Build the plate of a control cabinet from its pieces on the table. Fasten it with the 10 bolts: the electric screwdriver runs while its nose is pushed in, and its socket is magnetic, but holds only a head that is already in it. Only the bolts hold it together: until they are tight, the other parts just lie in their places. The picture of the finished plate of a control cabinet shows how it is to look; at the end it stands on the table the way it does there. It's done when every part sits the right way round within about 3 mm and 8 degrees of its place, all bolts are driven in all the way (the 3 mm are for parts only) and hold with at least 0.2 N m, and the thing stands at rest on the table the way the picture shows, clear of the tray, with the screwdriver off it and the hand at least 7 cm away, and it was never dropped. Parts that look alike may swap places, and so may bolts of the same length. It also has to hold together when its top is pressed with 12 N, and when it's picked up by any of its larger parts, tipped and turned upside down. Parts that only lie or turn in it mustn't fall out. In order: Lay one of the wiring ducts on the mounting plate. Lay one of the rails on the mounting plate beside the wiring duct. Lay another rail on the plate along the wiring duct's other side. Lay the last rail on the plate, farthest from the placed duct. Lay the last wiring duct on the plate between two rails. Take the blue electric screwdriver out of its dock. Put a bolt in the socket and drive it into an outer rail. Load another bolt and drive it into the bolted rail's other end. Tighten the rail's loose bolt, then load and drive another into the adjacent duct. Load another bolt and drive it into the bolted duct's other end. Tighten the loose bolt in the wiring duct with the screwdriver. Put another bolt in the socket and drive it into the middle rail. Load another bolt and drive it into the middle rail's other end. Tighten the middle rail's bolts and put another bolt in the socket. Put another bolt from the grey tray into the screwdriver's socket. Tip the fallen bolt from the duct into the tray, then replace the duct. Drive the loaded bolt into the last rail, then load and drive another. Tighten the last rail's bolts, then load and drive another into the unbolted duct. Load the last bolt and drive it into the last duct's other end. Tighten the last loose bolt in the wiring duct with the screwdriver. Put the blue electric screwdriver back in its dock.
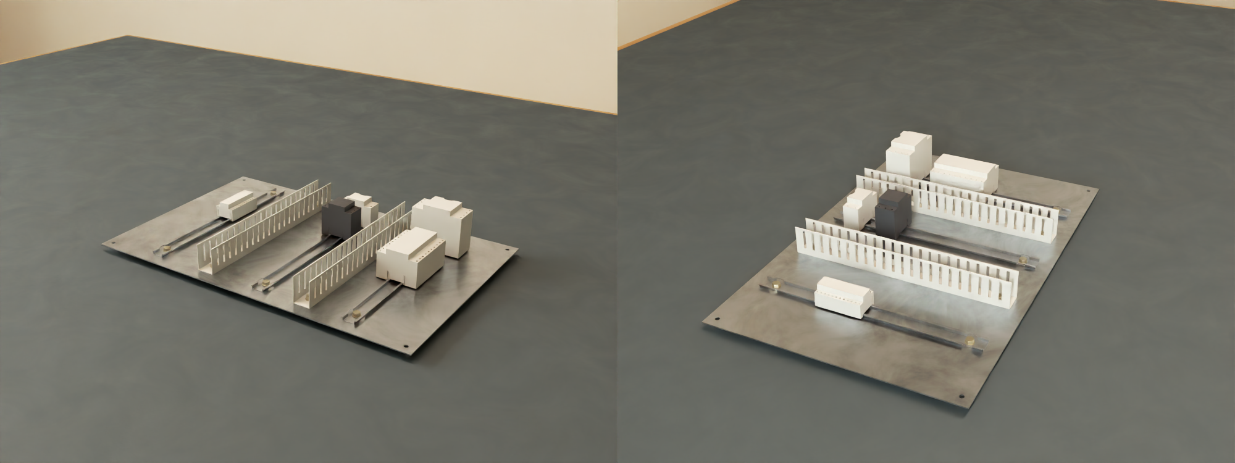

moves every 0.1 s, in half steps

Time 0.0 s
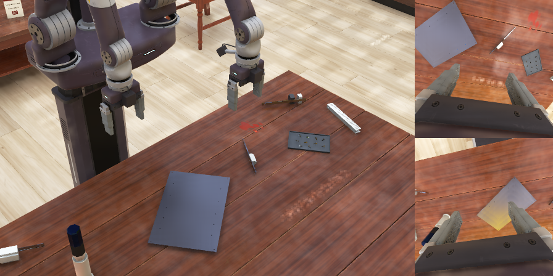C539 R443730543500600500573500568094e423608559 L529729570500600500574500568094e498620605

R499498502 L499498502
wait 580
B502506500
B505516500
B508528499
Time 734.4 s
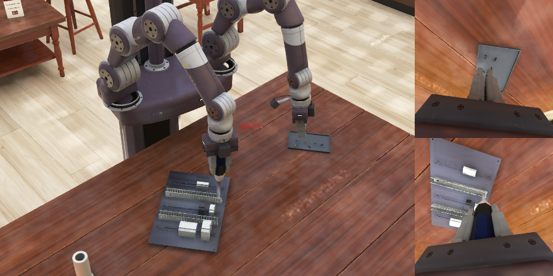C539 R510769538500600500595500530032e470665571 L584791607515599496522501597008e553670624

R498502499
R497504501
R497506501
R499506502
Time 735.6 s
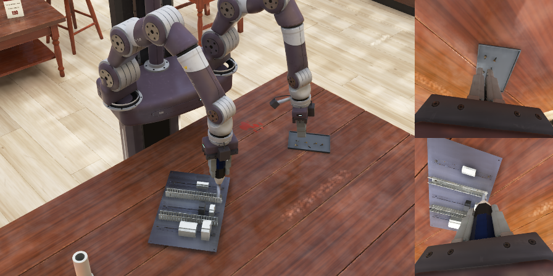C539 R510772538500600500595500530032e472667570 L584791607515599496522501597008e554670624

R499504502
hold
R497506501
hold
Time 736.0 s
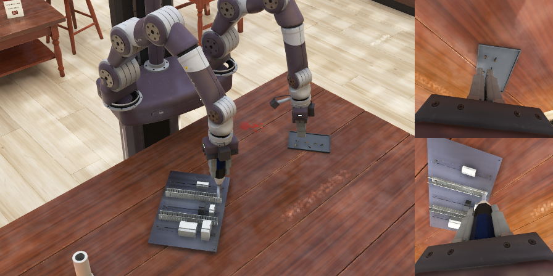C539 R511772538500600499595500530032e472667570 L584791607515599496522501597008e554670624

R496504503
hold
hold
hold
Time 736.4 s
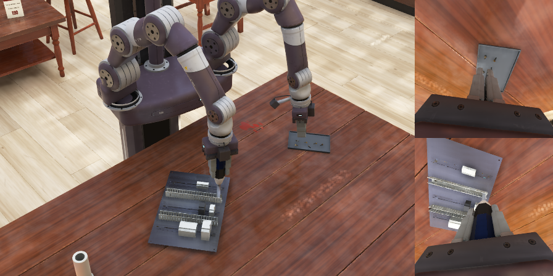C539 R510772538500600499595500530032e472667570 L584791607515599496522501597008e554670624

hold
hold
R497504501
hold
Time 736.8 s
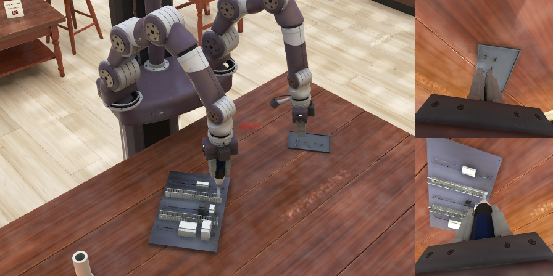C539 R510772538500600499595500530032e472667570 L584791607515599496522501597008e554670624

hold
hold
hold
R497506501
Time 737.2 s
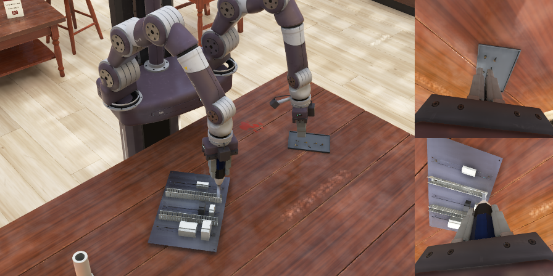C539 R510772538500600500595500530032e472667570 L584791607515599496522501597008e554670624

hold
hold
hold
hold
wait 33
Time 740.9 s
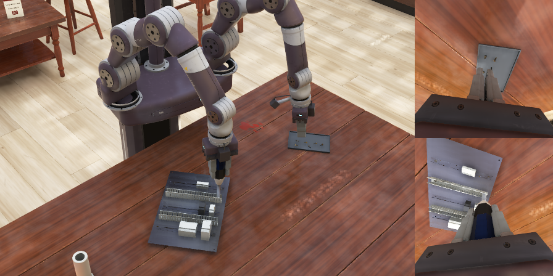C539 R510772538500600500595500530032e472667570 L584791607515599496522501597008e554670624

hold
hold
hold
hold
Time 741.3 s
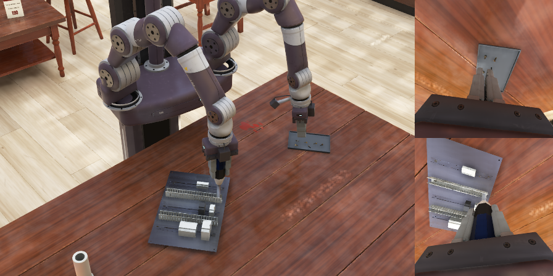C539 R510772538500600500595500530032e472667570 L584791607515599496522501597008e554670624

hold
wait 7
R497500501
R499492502
R499478502
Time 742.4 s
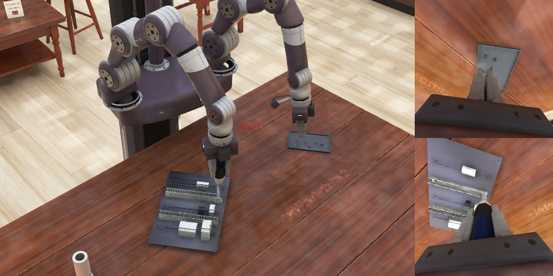C539 R510772538500600500595500530032e472667570 L584791607515599496522501597008e554670624

R496462503
R493444505
R484440509
R470446513
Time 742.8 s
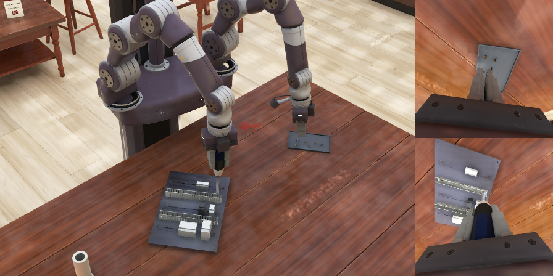C539 R510764538501600500595500530032e467662574 L584791607515599496522501597008e553670624

R453458520
R435472526
R421482532
R417490534
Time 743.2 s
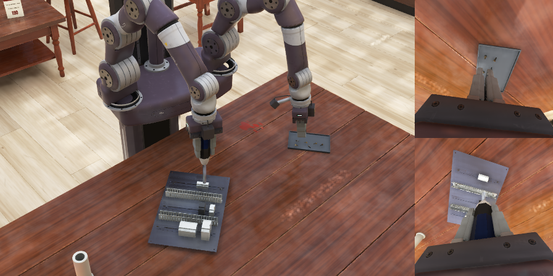C539 R497756544501600499595499530032e457655580 L584791607515599496522501597008e554670624

R423492533
R437492527
R457494520
R476496510
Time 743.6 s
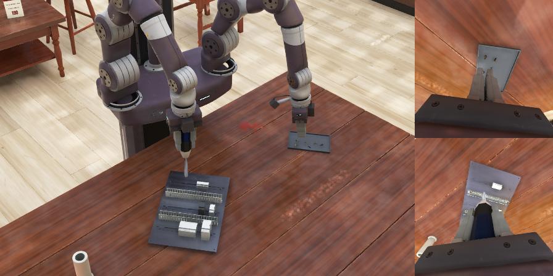C539 R484755549501600499595499530032e448651586 L584791607515599496522501597008e554670624

R489496503
hold
hold
hold
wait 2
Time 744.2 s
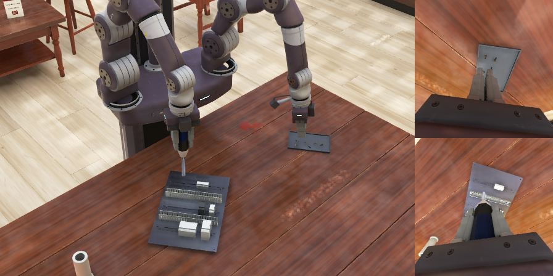C539 R483755549500600500595500530032e448651586 L584791607515599496522501597008e553670624

B500497507
B500490521
B501482538
B501475552
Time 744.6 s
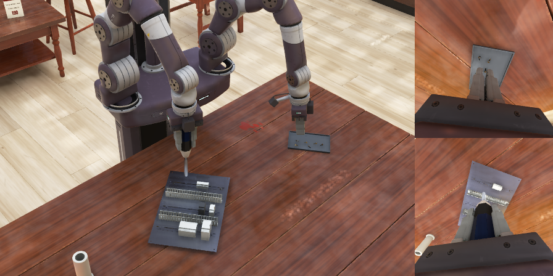C539 R486755549500600500594500535032e448651583 L583791612515599497517501599008e551670627

B502470562
R497498501 B502468568
B502468568
B502471562
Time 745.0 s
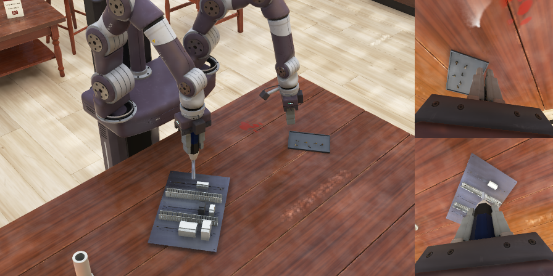C539 R492755546500600500585500553032e449651573 L575791627515599500498501600008e542670636

B501476552
B501483538
B500490520
hold
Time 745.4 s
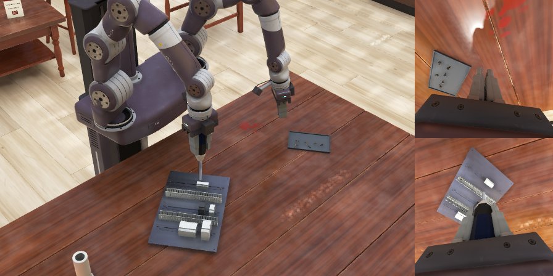C539 R496755545501600500578500562032e450651567 L570791635515599502486501599008e536670641

hold
hold
hold
hold
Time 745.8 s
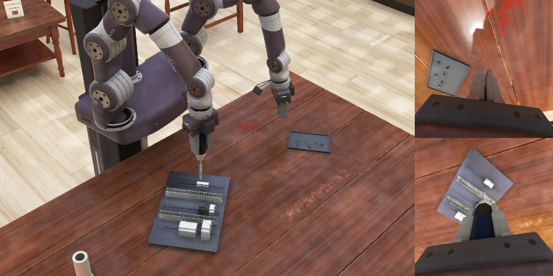C539 R497755546500600500578500562032e450651568 L570791636515599501486501599008e535670641

hold
hold
hold
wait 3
R497496501 L497496501
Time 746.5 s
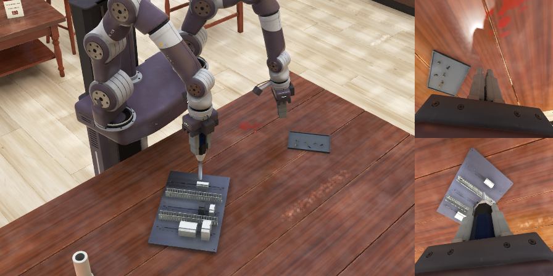C539 R496755546500600500579500562032e450651568 L570791636515599502486501599008e535670641

Re491510504
Re487518507
Re487520507 L497500501
hold
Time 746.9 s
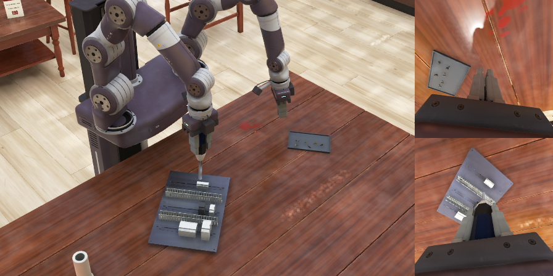C539 R496755546500600500579500562032e448653569 L570791636515599501486501599008e534670641

hold
hold
hold
hold
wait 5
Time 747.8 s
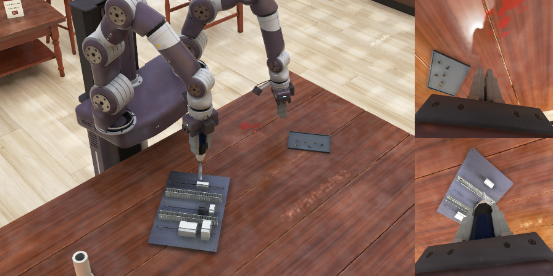C539 R496755546500600500579500562032e448654569 L570791636515599502486501599008e534670641

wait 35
L501500494500502500500
L507502483500506500500
L516504467502512501500
L525506450504520502500
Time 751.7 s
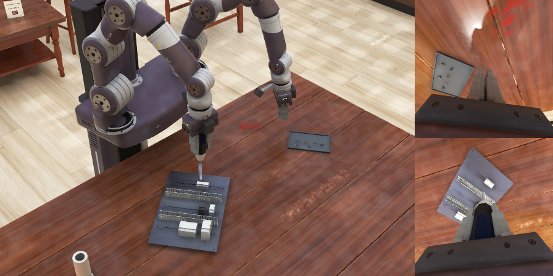C539 R496755546501600500579500562032e448654569 L571791633515599501489500599008e535672639

L532508433503526504500
L539510421500530504500
L540512419497530505500
L536514426497528505500
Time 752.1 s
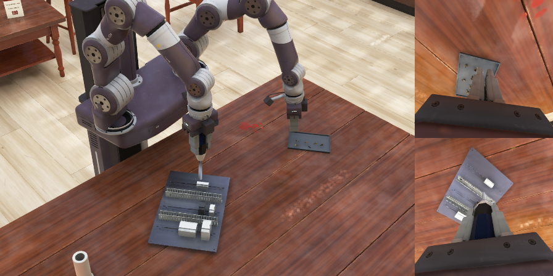C539 R496755546501600500579500562032e448654569 L580794616511599500511499599008e540677630

L526520444498522504500
L517524464497516501500
L510520482497510501500
L503516495
